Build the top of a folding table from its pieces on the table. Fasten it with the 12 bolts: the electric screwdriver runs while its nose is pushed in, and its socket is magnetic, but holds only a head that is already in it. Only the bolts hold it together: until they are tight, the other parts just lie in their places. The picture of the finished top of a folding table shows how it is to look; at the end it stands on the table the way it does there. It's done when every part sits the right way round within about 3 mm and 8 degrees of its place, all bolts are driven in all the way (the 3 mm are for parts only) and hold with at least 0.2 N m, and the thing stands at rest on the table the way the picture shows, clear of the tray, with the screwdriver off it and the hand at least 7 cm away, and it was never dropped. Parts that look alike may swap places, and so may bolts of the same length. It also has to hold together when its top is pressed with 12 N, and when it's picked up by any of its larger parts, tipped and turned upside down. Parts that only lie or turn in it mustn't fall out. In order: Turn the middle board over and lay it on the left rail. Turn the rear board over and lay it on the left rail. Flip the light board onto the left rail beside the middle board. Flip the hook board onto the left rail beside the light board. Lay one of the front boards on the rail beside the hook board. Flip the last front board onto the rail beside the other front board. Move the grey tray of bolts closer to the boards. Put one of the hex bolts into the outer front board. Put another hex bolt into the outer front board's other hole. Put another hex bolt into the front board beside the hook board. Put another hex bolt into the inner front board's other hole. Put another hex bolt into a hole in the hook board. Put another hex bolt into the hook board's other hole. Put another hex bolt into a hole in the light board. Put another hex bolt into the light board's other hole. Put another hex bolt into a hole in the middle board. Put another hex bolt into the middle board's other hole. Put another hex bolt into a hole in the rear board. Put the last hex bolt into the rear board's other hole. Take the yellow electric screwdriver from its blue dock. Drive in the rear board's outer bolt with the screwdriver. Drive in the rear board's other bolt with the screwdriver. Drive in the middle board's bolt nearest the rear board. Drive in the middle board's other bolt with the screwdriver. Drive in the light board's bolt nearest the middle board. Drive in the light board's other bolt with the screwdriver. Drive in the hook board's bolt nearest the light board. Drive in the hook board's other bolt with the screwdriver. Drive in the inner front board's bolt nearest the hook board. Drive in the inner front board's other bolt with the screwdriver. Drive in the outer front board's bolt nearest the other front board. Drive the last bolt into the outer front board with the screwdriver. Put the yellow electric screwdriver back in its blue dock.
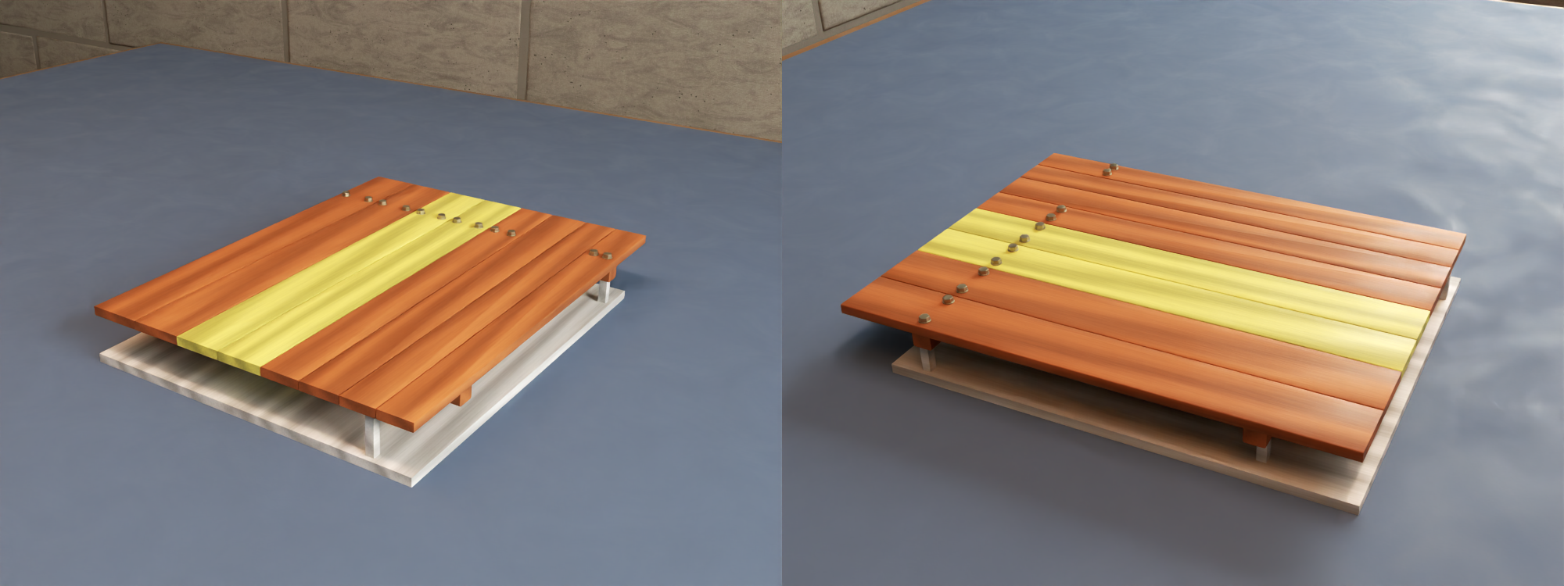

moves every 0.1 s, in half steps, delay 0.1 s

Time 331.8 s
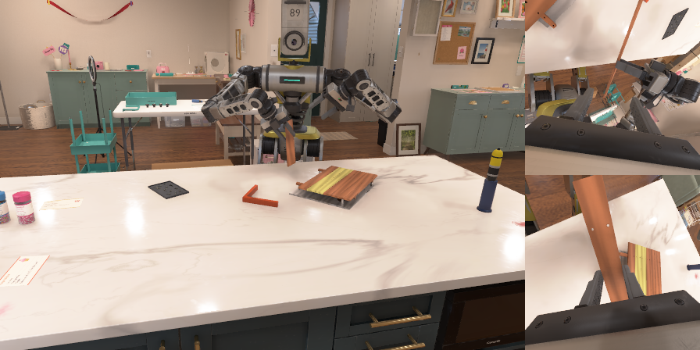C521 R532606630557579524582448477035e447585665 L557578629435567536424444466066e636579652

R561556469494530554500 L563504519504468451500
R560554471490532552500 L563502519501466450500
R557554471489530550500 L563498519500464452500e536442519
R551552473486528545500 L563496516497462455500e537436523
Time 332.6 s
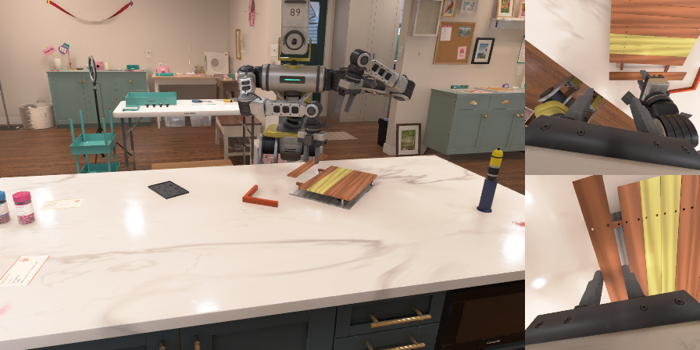C521 R553628619502600501585499447035e487574651 L584578636482598509434495425066e651557660

R504518499e508510500 L542498511490470474500
R501506499500500500500 L529496506491480481500e507482510
Re499506499 L518498505495490488500
Le503486506
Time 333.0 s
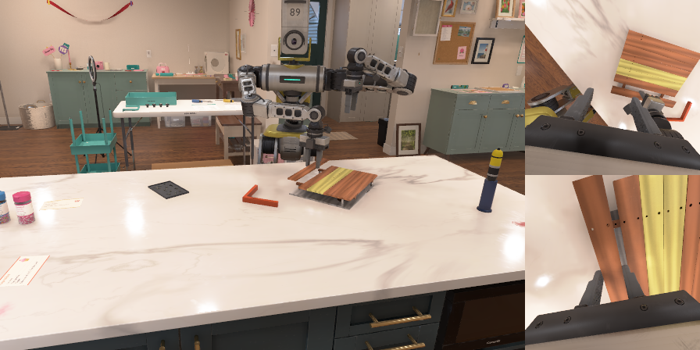C521 R554631619500600500584500445035e490575652 L592577638499600500450499414066e654551664

L501502501
L500498500500500500500
hold
hold
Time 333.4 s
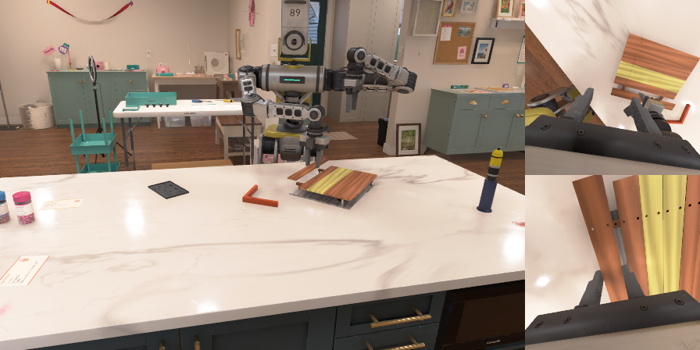C521 R554632619500600500584500445035e490575652 L593577639500600500450500413066e655549665

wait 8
R501502499
R504510496
R507518493
R507524493
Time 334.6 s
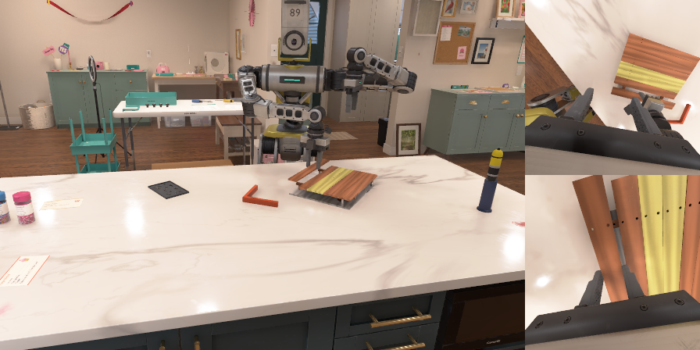C521 R555633618500600500584500446035e491575652 L593577639500600500450500413066e654549665

R506522497
R504516499
R501510499
R503504497
